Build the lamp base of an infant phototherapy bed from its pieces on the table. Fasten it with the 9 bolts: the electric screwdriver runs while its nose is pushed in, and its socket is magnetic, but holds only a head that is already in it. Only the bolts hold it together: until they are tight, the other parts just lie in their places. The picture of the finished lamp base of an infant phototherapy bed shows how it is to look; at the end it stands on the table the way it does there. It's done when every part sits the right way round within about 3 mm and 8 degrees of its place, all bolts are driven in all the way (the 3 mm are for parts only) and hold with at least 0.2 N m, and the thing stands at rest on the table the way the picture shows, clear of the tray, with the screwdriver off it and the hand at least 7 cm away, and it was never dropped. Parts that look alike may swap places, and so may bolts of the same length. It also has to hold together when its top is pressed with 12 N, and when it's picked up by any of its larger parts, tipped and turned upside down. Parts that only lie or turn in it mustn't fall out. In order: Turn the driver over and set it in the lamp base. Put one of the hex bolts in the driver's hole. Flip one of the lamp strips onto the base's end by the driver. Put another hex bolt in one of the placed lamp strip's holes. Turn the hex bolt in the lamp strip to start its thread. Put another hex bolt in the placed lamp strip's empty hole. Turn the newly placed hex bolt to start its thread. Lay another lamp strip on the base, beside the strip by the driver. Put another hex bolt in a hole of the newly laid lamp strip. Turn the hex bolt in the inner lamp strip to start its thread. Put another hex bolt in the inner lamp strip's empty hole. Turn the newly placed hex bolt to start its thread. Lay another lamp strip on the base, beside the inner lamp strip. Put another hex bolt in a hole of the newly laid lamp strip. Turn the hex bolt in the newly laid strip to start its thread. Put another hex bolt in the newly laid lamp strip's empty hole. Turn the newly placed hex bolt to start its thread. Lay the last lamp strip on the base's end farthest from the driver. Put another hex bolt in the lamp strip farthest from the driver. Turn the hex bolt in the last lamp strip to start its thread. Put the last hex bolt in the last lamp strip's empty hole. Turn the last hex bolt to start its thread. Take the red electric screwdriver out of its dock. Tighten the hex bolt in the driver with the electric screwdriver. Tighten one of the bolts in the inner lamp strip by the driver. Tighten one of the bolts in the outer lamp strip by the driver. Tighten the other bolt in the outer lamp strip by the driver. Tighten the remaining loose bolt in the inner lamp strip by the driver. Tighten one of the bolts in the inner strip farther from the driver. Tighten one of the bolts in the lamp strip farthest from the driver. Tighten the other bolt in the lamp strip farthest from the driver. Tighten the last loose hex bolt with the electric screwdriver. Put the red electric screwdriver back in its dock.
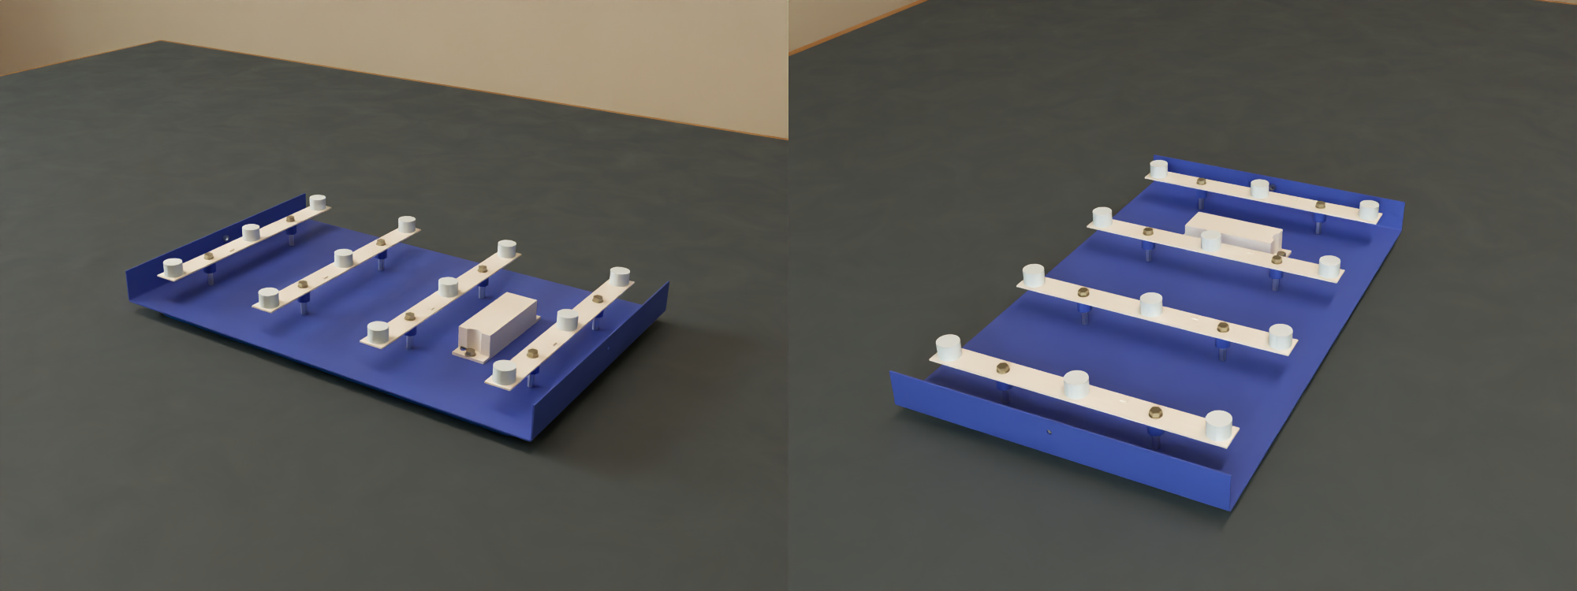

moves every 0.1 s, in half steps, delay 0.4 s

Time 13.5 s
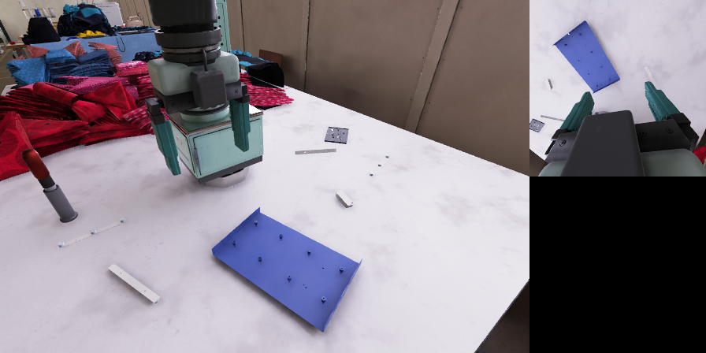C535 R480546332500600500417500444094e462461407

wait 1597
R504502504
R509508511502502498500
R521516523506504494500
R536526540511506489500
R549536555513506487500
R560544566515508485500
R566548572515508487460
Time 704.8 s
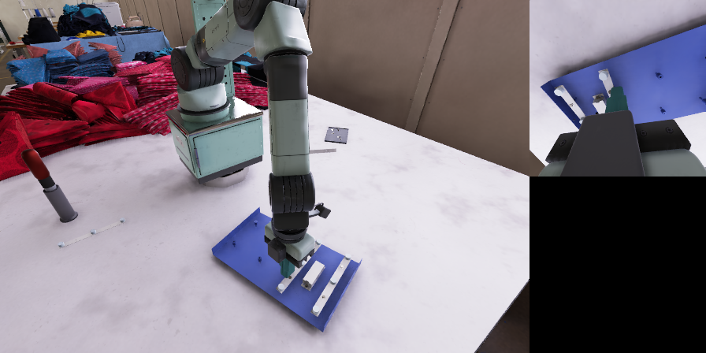C535 R510628340500600500430500571000e503502385

hold
hold
hold
hold
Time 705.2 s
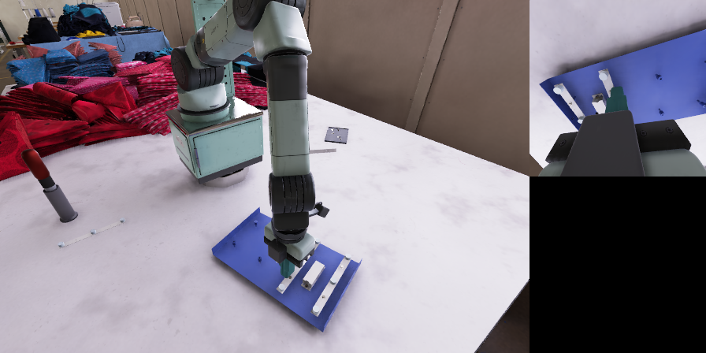C535 R510628340500600501428499569000e503501385

Re490498493
hold
hold
hold
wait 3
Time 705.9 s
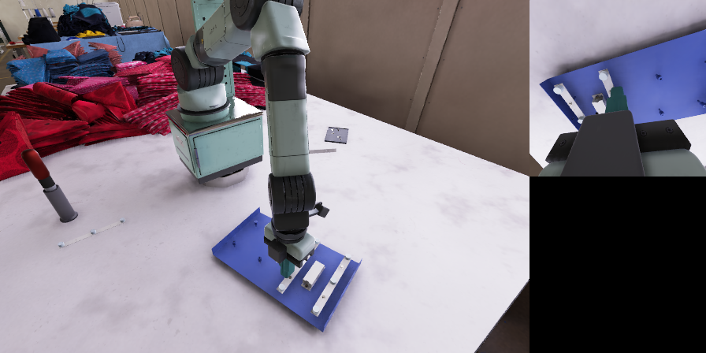C535 R510628340500600501428499569000e501501384

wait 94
R500502500
hold
hold
R500502502
hold
R498502502500498500500
R498502502
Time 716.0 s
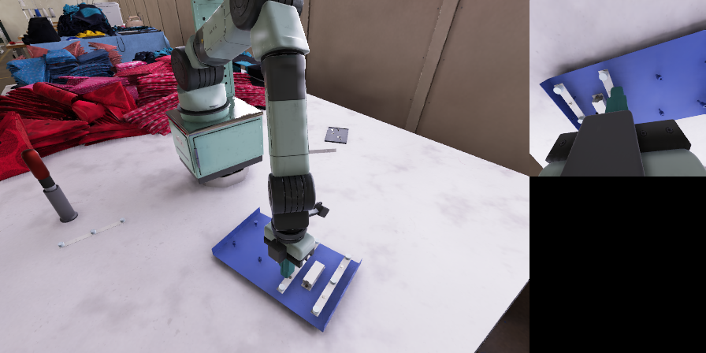C535 R510628340500600500428500569000e501501384

hold
R500502502
R500502502
R500502502
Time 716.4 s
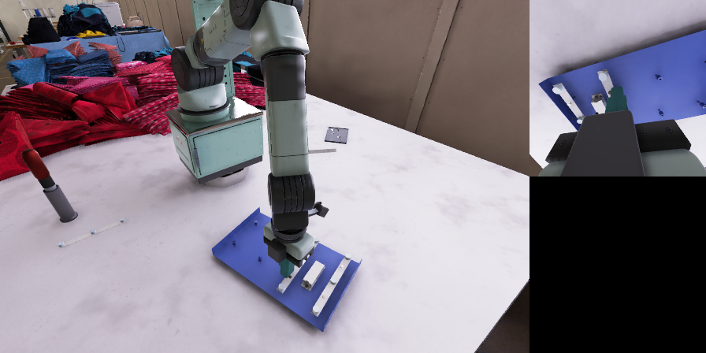C535 R510628340500600500427500568000e501501384

R500502500
hold
hold
hold
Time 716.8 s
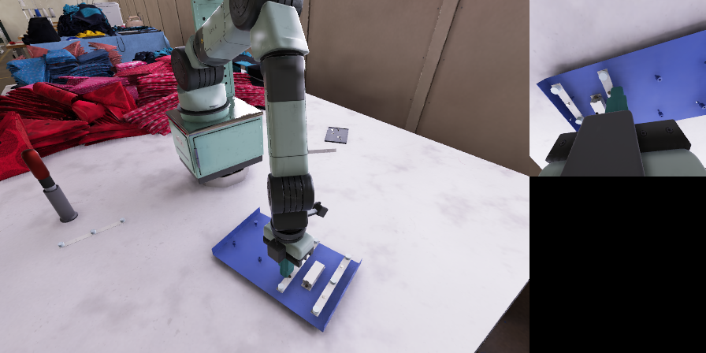C535 R510628341500600500427500568000e501501384

hold
hold
hold
hold
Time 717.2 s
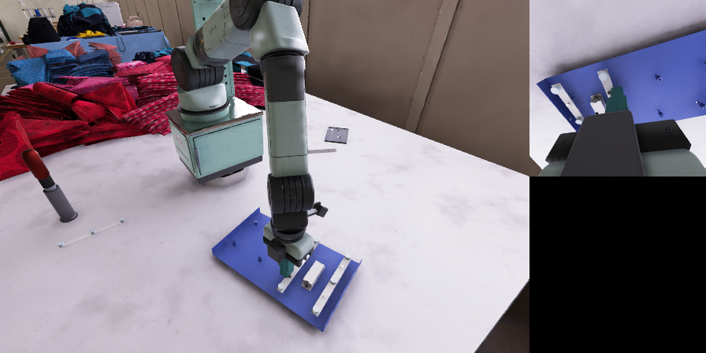C535 R510628341500600500427500568000e501501384

hold
hold
hold
hold
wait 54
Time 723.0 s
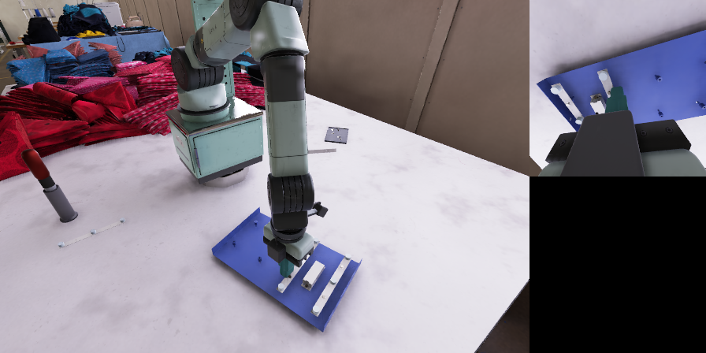C535 R510628341500600500427500568000e501501384

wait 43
R500502502
hold
hold
R498502502
hold
hold
R500502502
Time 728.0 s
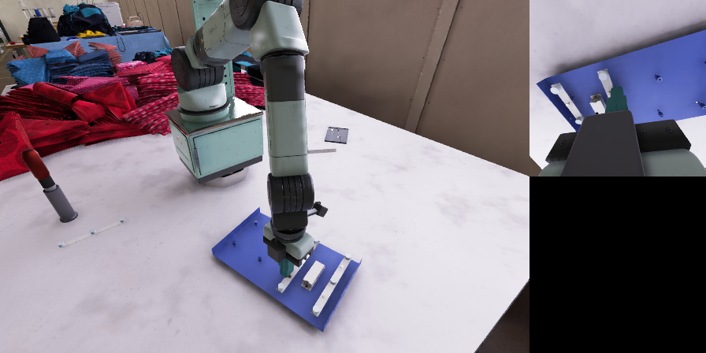C535 R510628341500600500427500568000e501501384

hold
hold
hold
hold
